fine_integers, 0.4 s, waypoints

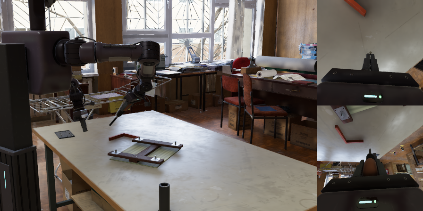R 495 -115 233, -1 70 -71, -100 -1 0, 34. L 459 174 68, 1 -29 -96, -89 -43 12, 2. Base. Camera -931 -1360 651, 80 57 -21, 58 -82 0
49546,-11539,23275,-17692,17585,7330,3416,45928,17392,6850,24589,-15082,2354,157,0,0,0

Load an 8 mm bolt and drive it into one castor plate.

49564,-11599,23346,-17678,17569,7343,69,48934,6448,8733,20286,-18401,4855,0,-8,-16,-2
